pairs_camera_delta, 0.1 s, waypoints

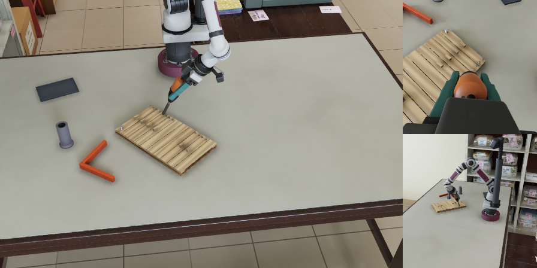R -97 -144 1643, -64 50 58, 6 -72 69, 37. Camera 1130, -1 -74 -67

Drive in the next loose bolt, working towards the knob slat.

position x=-6 y=-10 z=-6 rotation rx=-0.9 ry=+2.0 rz=-2.3 grip=-10
